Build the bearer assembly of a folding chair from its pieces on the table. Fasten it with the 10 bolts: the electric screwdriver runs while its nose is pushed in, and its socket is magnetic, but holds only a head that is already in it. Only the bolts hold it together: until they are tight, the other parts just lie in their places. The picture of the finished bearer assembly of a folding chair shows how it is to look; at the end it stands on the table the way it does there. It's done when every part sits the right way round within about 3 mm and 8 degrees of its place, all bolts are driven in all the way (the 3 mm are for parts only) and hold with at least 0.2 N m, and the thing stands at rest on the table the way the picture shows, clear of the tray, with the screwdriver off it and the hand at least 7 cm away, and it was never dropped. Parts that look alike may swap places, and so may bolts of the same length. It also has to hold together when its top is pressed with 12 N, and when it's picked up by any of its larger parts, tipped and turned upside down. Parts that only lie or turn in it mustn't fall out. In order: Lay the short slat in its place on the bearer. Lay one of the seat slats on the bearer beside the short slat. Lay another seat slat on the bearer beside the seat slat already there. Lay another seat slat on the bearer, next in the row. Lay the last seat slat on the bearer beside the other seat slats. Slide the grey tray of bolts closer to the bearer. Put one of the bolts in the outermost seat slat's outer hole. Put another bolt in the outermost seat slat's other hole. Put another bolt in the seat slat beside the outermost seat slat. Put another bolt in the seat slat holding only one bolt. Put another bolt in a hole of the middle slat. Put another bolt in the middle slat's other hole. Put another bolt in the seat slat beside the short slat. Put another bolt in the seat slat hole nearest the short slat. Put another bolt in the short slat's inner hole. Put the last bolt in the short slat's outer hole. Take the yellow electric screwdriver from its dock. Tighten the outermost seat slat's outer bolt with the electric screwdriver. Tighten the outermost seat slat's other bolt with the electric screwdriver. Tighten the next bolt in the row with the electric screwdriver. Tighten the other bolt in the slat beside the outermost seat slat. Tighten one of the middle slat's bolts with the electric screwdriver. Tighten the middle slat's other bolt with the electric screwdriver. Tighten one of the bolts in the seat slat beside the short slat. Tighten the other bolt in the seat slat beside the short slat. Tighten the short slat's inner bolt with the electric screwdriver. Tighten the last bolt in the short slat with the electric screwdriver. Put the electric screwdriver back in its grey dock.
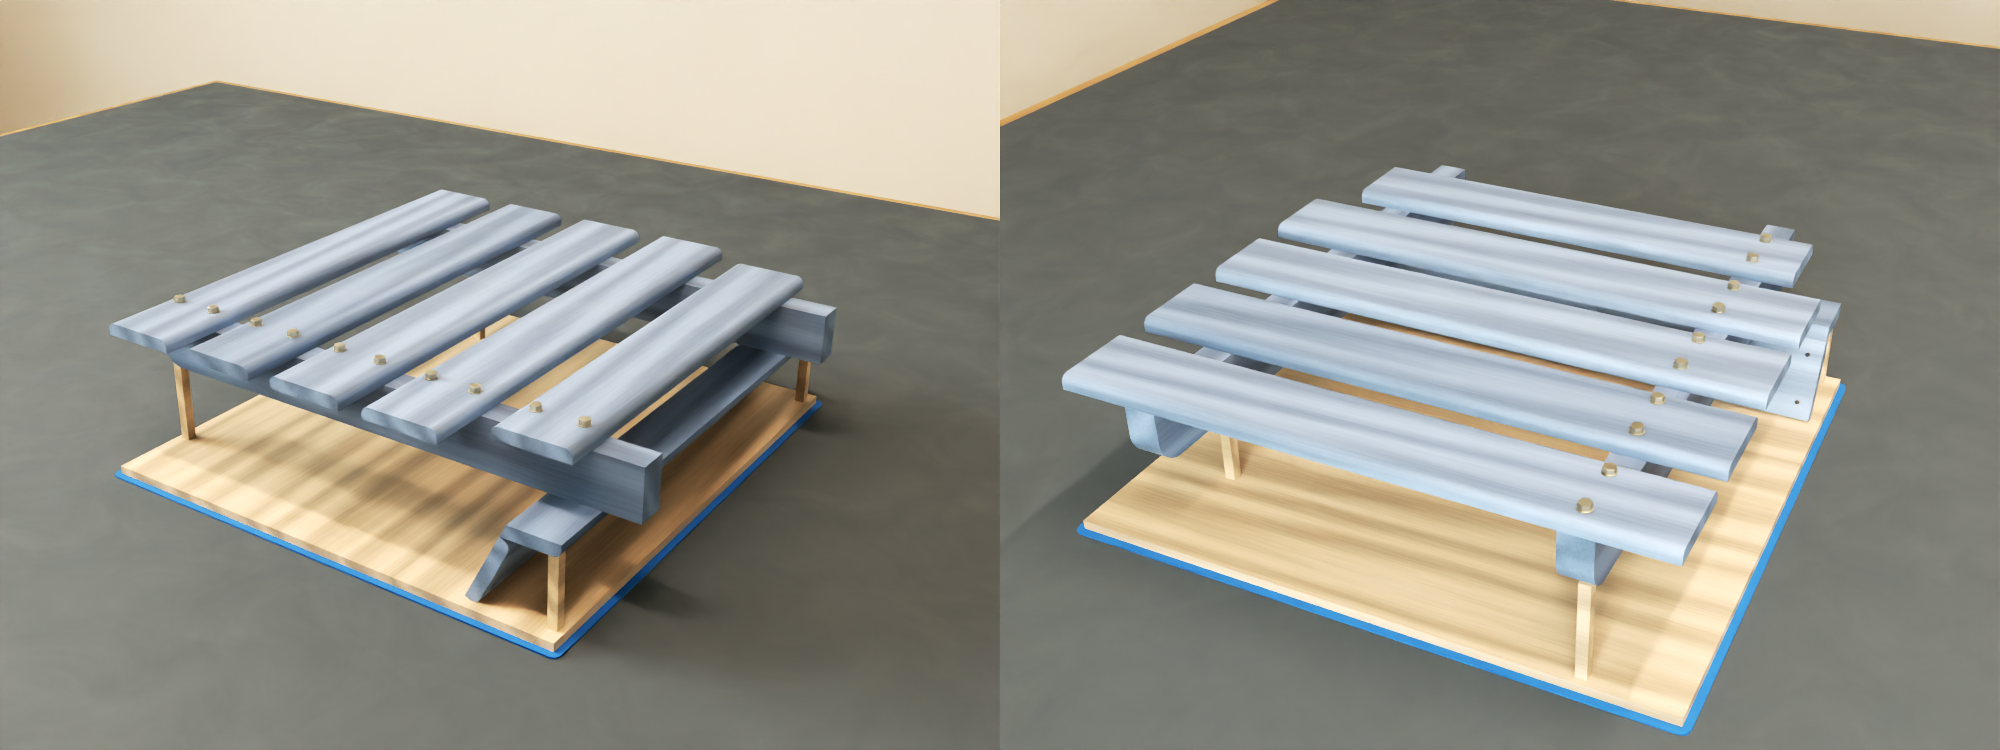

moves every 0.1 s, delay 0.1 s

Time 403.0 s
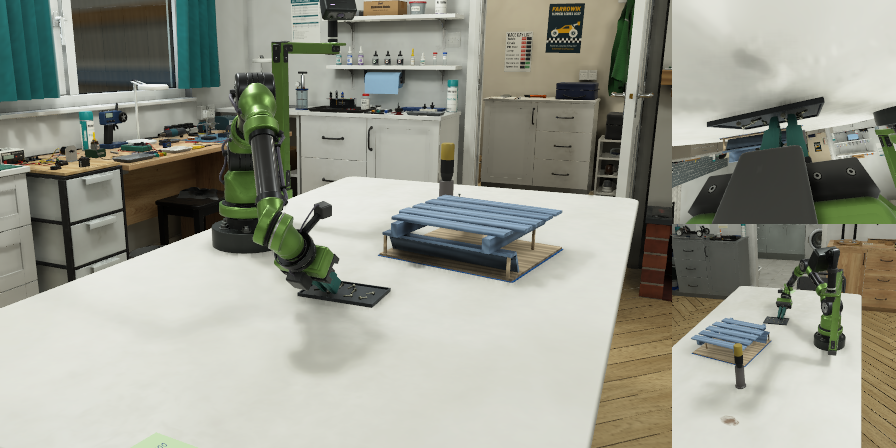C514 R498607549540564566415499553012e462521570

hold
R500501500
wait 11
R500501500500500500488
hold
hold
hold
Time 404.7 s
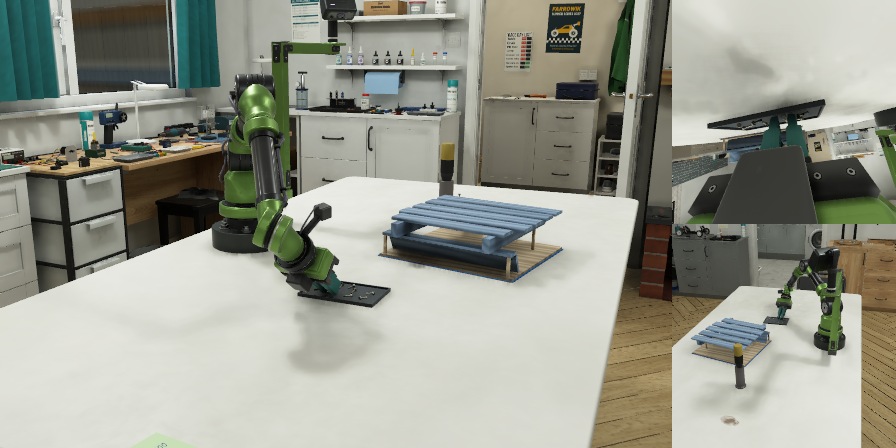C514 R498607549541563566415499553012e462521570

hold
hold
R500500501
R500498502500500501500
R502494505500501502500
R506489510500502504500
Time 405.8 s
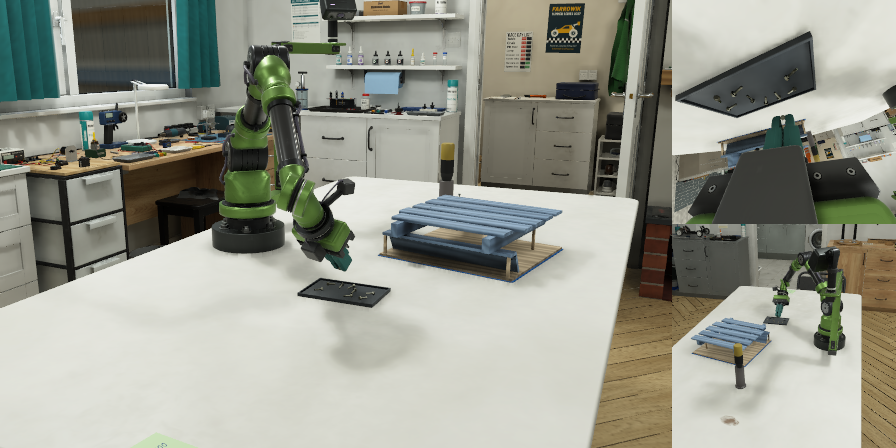C514 R505596562533573561422485561006e470502587

R523476538497509516500
R525477539497509516500
R526479540496509515500
R527482540495510515500
R528484539495510514500
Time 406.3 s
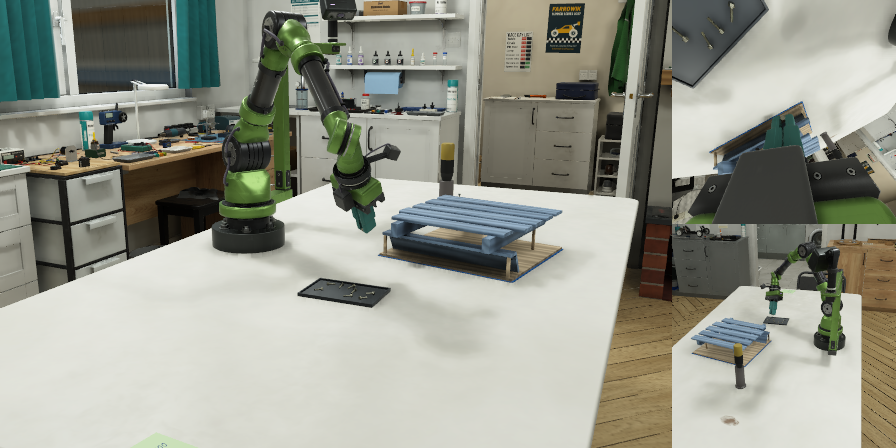C514 R519584583519584550440470574006e475489610

R528485539495510514500
R529487539495511514500
R530488540494511514500
R529487541494511513500
R529488541493511512500
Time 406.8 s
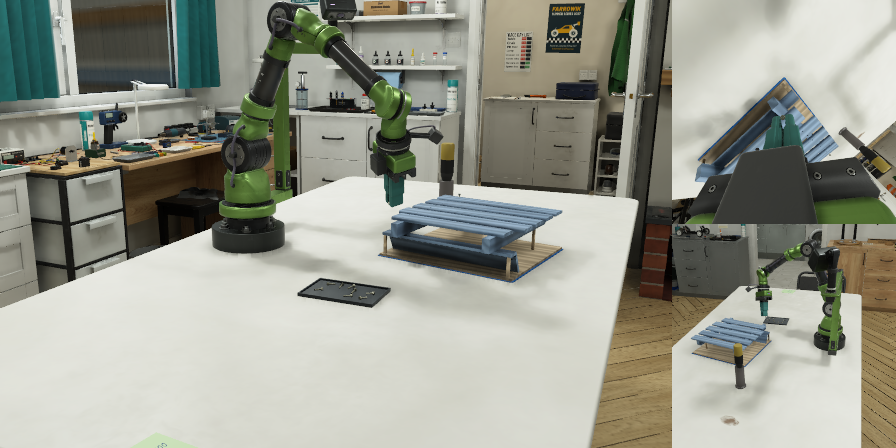C514 R534577604504592538464466587006e478486624

R530490541493511512500
R531493541493512512500
R531497541492512512500
R531502541492512512500
R531507540491511511500
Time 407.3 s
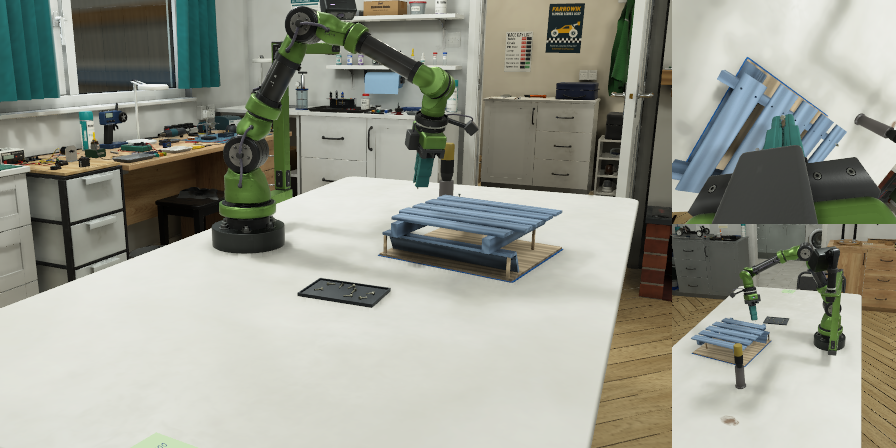C514 R551573625489596525490474596006e489491632

R532511539491511510500
R533513539491512510500
R532513537491511510500
R529512534491510509500
R524512529492508506500
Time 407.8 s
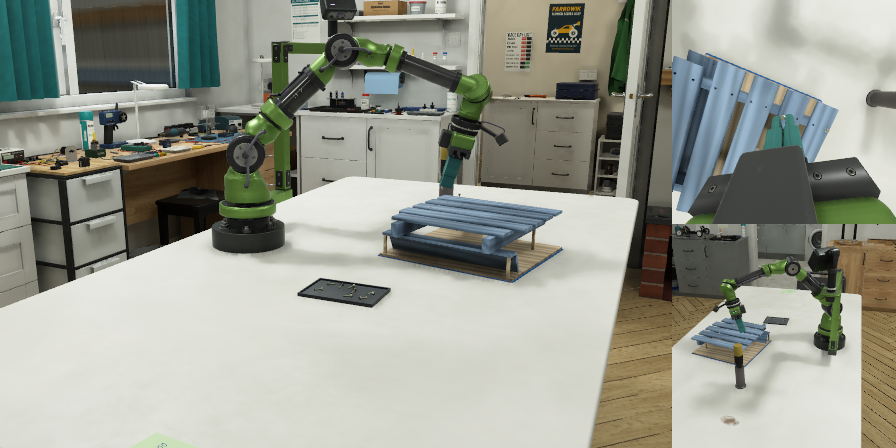C514 R568579646473596512514492599006e510508644

R517512522494506504500
R510511514497504502500
R504508506499502501500
R501505502
hold
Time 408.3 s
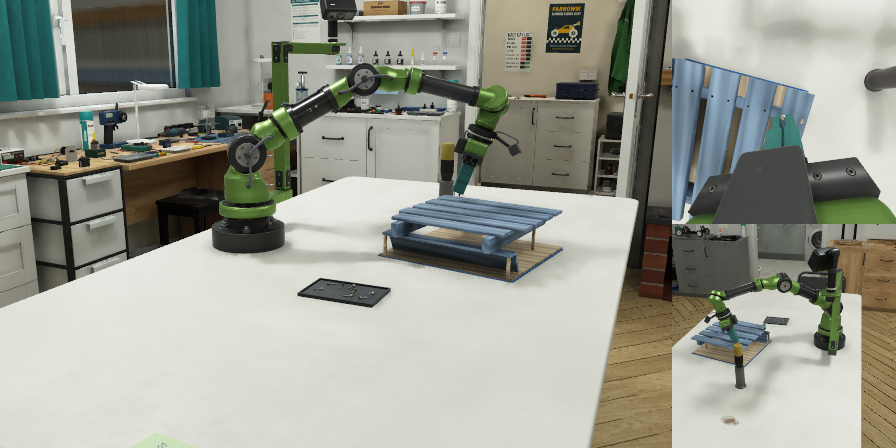C514 R575584654468595507522500597006e516518648

hold
R500500499
R500500499499500500500
hold
hold
hold
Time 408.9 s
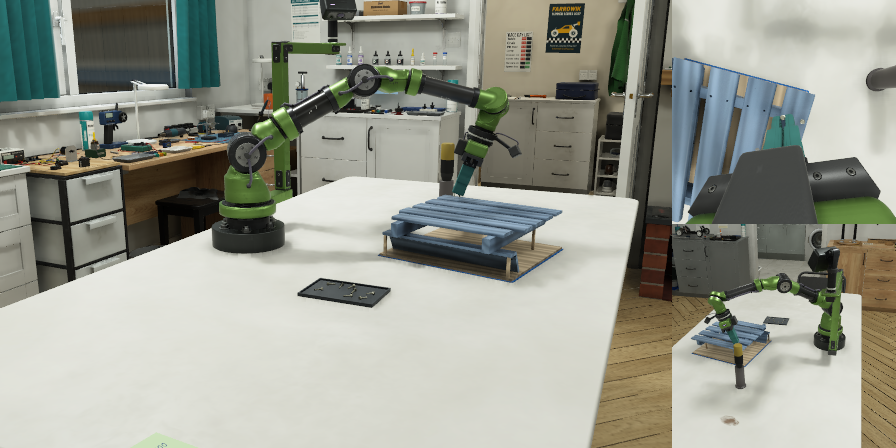C514 R575585654468595506522501597006e516518648

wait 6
R500501500
R500502501
R501503501
R501503501
R501503501
R501502500
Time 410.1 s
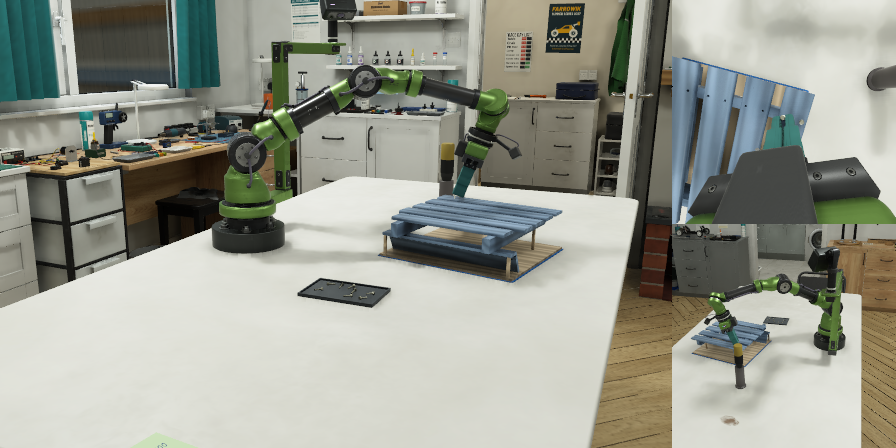C514 R575586654468595506522501597006e516519648

R500502500
R500502501
R498502501
R497502501
R497502501
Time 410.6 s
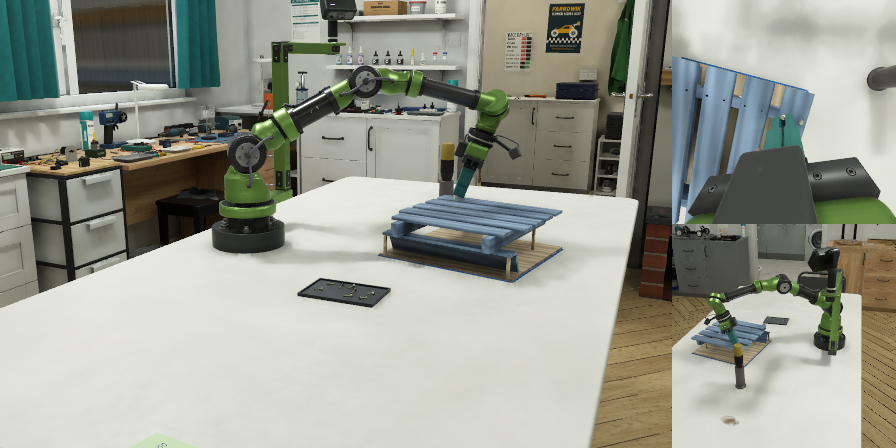C514 R575586654468595506522501597006e516519648

R498501500
R498501499
R499501498
R501501499
R501501500500500501500
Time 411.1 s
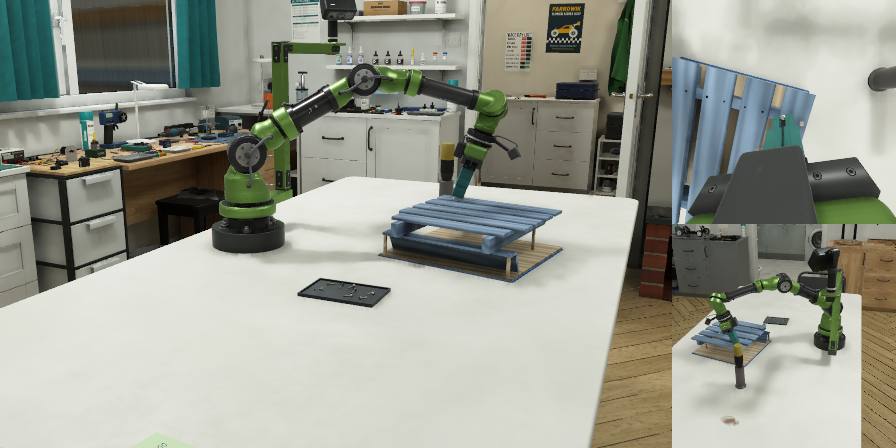C514 R575586654468595506522501597006e516519648

hold
R500500500
R499501500
R500501500
hold
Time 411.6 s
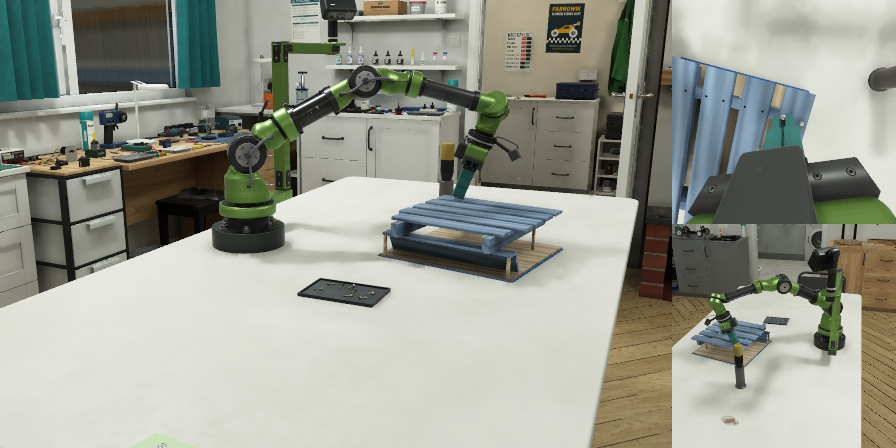C514 R575587654468595506522501597006e516519648

hold
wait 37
R500501500500500500514
R500501500500500500506
hold
hold
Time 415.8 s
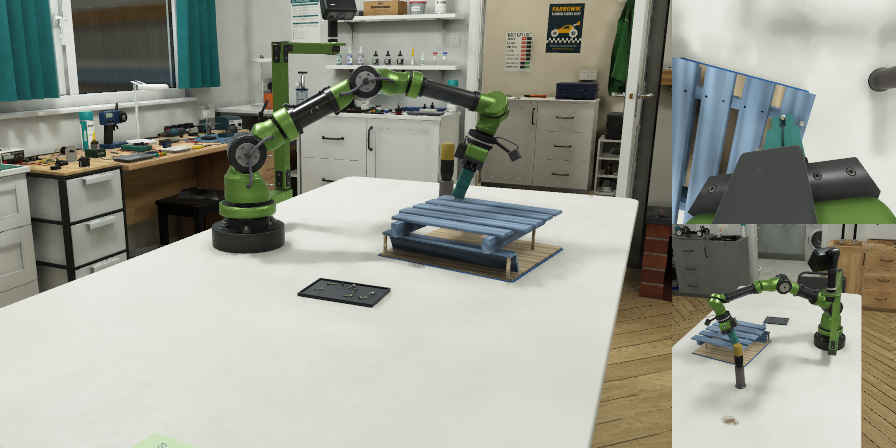C514 R575587654468594506522501597019e517519648

R500501501
hold
hold
R499499500
R499497499500499500500
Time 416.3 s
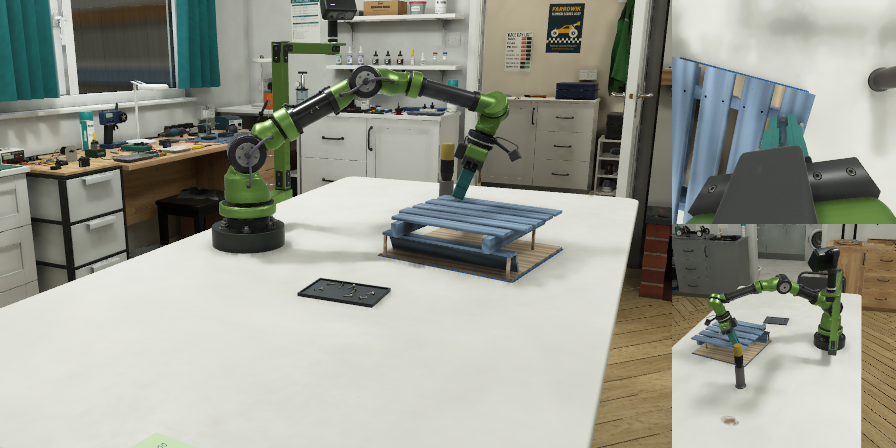C514 R575587654468594507522501597012e516519648

R499492496501496500500
R498488492502492500500
R497486485503485500500
R495485480504478501500
R493485475505474502500
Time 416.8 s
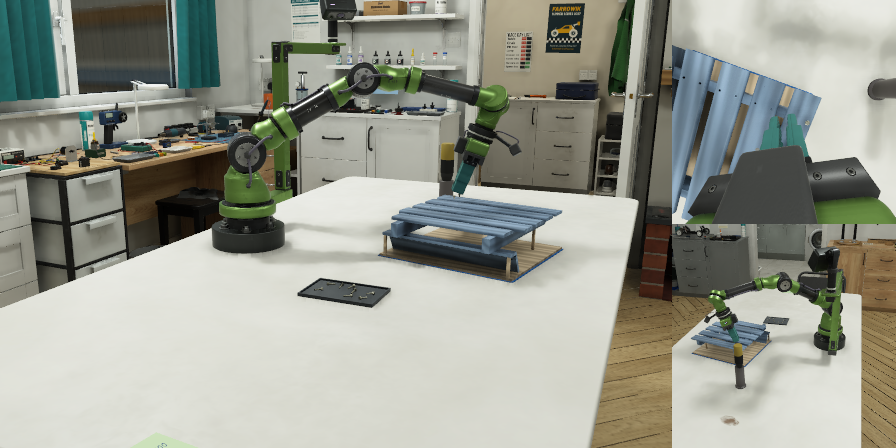C514 R574582649467594504505497600012e515516645

R491485473506471502500
R490486471506470503500
R490485471506470504500
R490485470507470504500
R490485470508470504500
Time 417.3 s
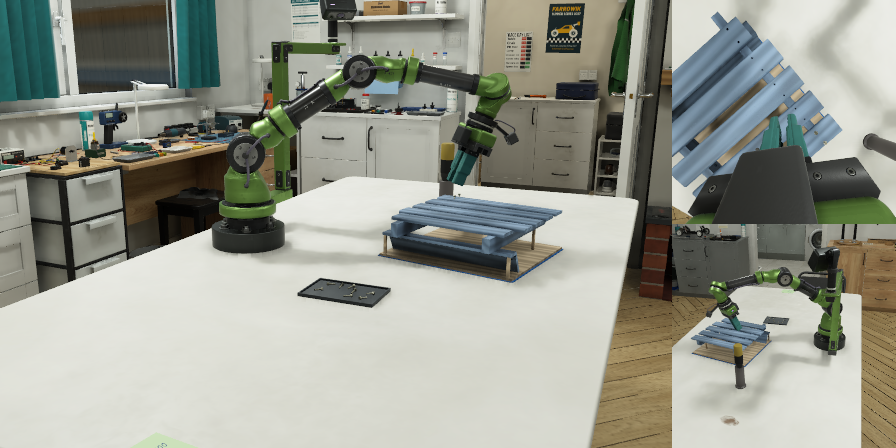C514 R569574635462592496454485588012e512511639

R490488471508470505500
R488490471508470506508
R485495470508471507500
R481499470508471507500
R480503471509471507500e488487485
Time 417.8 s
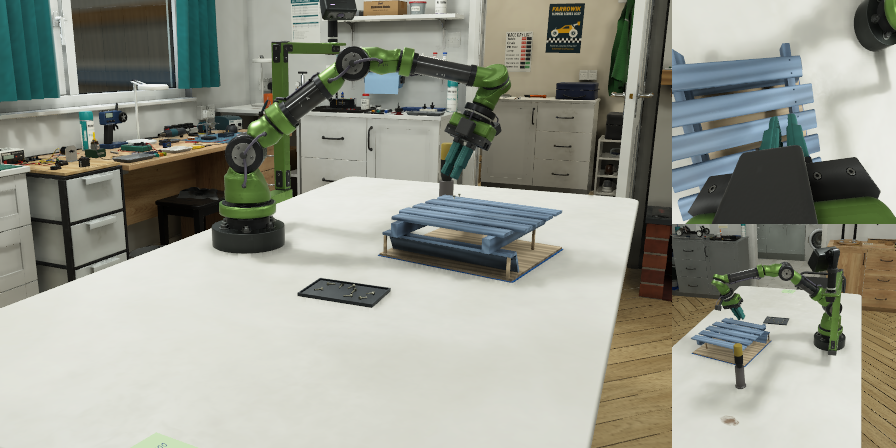C514 R562569619457589488419467548020e508506634

R480505471509471508500
R479506470509472509500
R479506471509472509500
R480506471510472509500
R480506469510472510500
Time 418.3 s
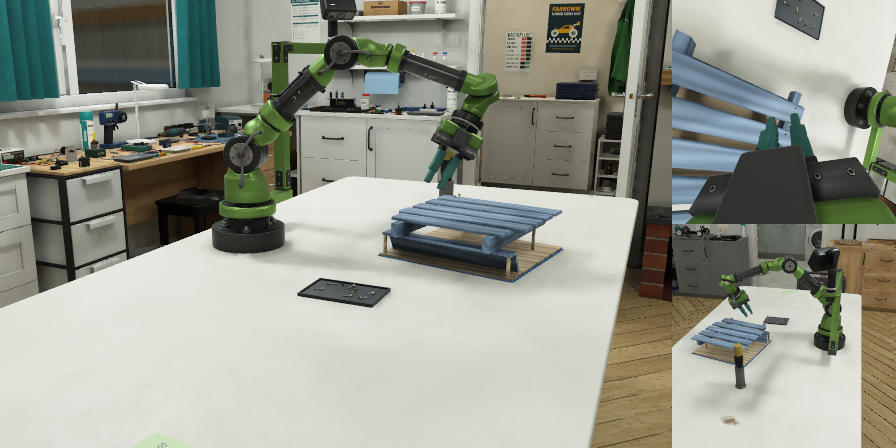C514 R550571604452585479413450494020e502501627

R478506469510473511500
R477507469510473511500
R478508470511474511500
R478509471511474512500
R479511473511474513500
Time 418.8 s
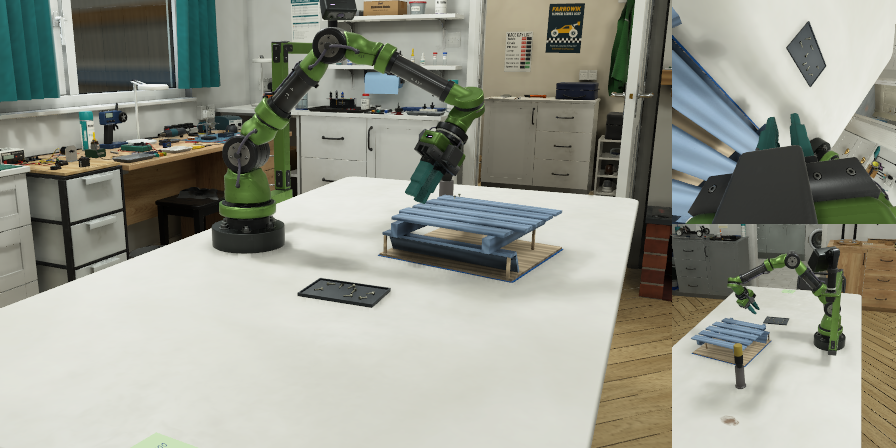C514 R538575587448580471440442445020e497498621

R479514475511474513500
R478517476512475513500
R477518478512475514500
R478519479512475515500
R478520479512476515500
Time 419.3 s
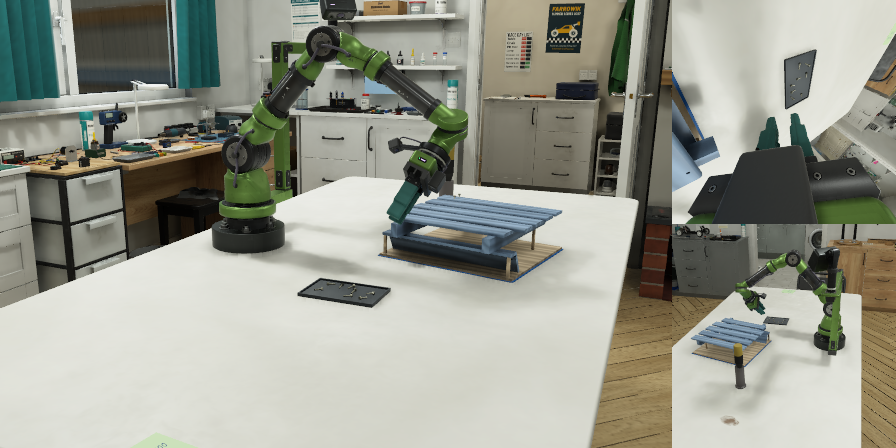C514 R525584574445574463489449415020e496498616

R478520479512477515500
R478520479512477515500
R477521478513477516500e500507485
R478521478513478516500
R480520479512480516500
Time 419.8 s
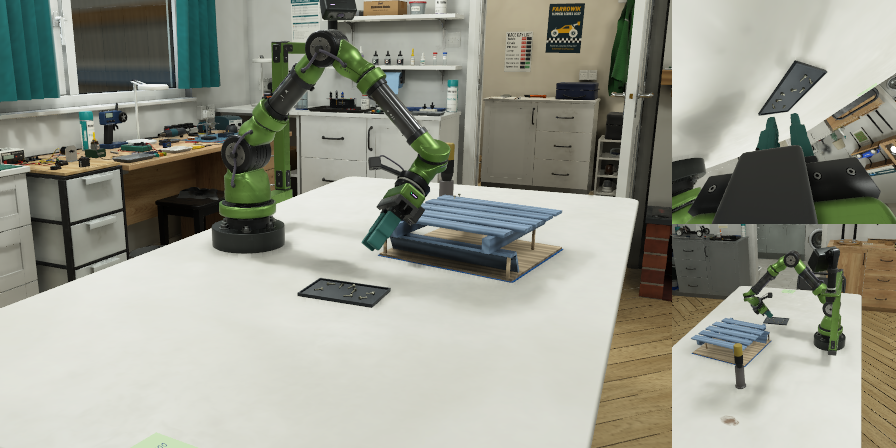C514 R513595563442568455539475411020e496501609

R483519482510482514500
R487516486508487510500
R492512491505492507500
R497508495503496504500
R500504498501498501500
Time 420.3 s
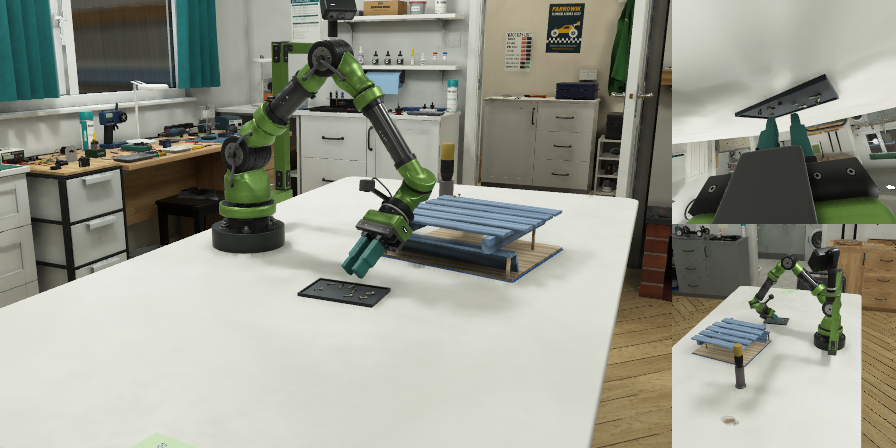C514 R506603555440563451563499422020e498506605

hold
hold
hold
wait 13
R500500500500500500491
R499502500
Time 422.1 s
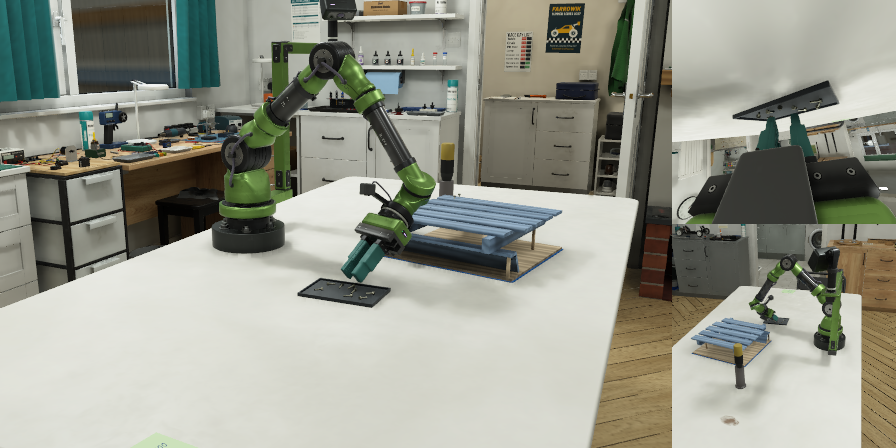C514 R506604555440563450563499423020e498506605

R499504501500501500500
R499506501
R500506501500501500500
R500504500
R500503500
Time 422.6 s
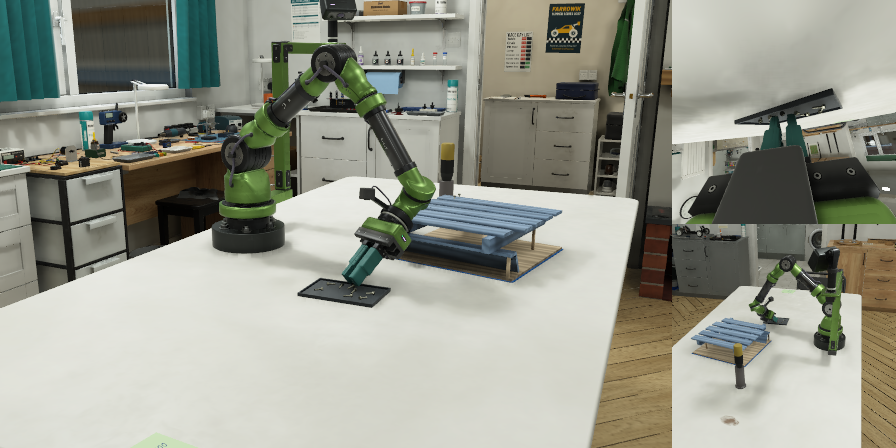C514 R506606555440563451562499422011e499508604

R500503500
R499503500
hold
hold
hold
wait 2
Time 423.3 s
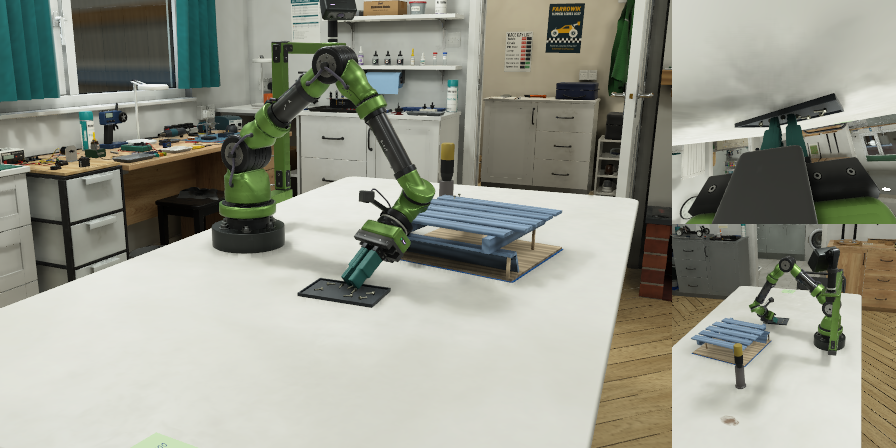C514 R506607555440563451562499422011e500508604

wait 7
R500501500500500500489
hold
hold
hold
R501500500
R501498501
R502493504502499500500
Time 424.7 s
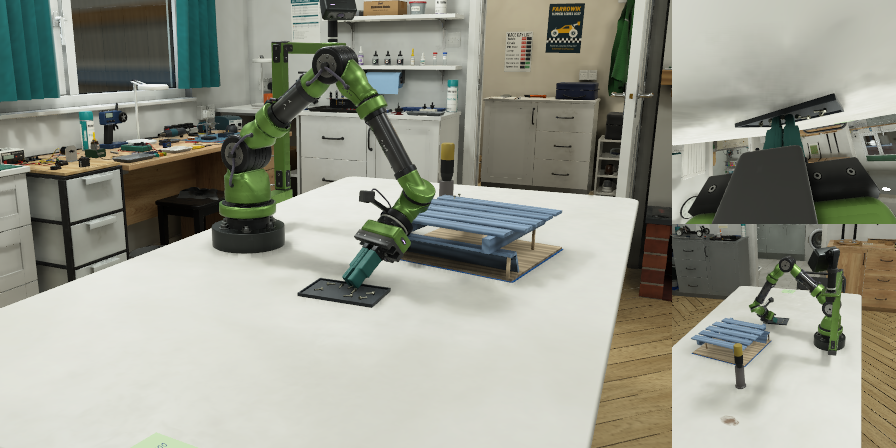C514 R506607555440563451562499422006e500508604

R505487509505498499500
R510481516508497498500
R514476524511496498500
R516473531514495498500
R517472536516494497500
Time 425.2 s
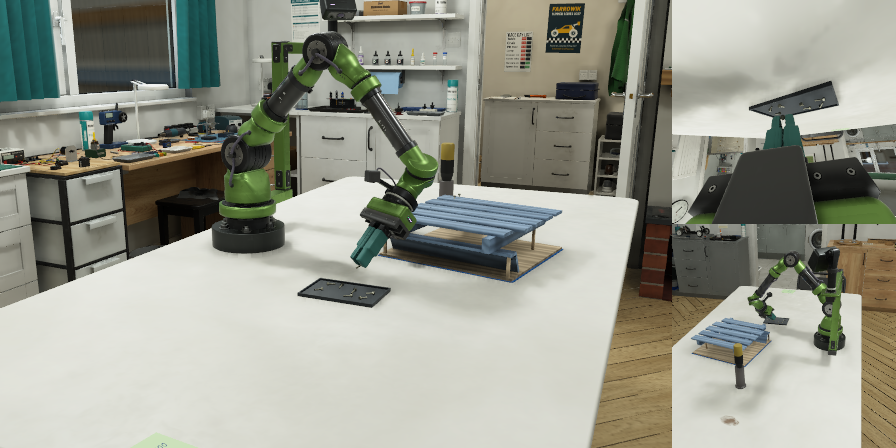C514 R512596565445573459568510427006e493499609

R517472538517493496500
R518473539517492496500
R520475539517491495500
R524478540517491495500
R526481542516492495500
